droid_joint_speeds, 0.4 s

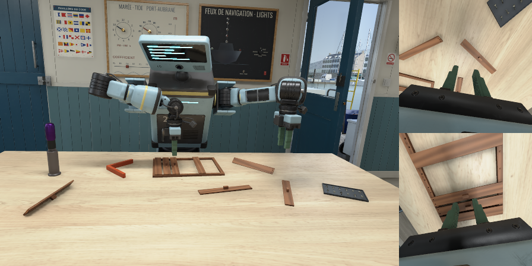R joints 136 20 -105 120 96 -74 4, 385 -37 837, -1 1 -100, 100 6 -1, 32. L joints 139 53 -100 81 99 -95 -54, 578 388 933, 0 0 -100, 99 16 0, 34. Torso joints 322. Base. Camera 1498 -50 1194, -97 11 -23, 10 99 4

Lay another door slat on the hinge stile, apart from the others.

[0.00, 0.00, 0.00, 0.00, 0.00, 0.00, 0.00, 0.71, -0.38, -0.39, 0.00, -0.74, -0.08, 0.27, -1.42, 0.69, 0.001, 0.000, 0.000, 0.000]
